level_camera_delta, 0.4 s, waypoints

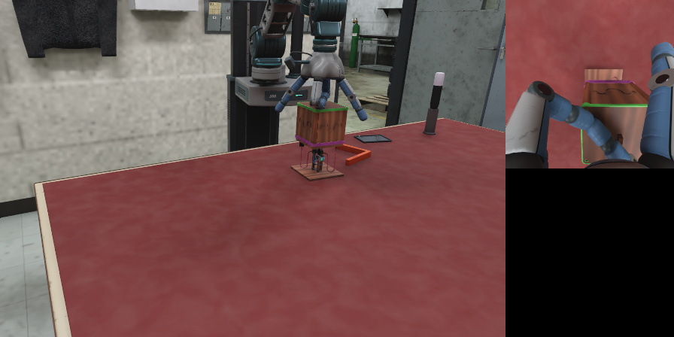R 180 226 1006, 0 100 0, 38 0 93, 0, tips 0 -7 127, 111 0 148, 0 7 126, -112 0 148. Base. Camera 1169, 1 36 93, 100 -2 0

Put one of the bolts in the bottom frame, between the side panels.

R500487500t500502499i493500505m500497498r508500505 B500500500
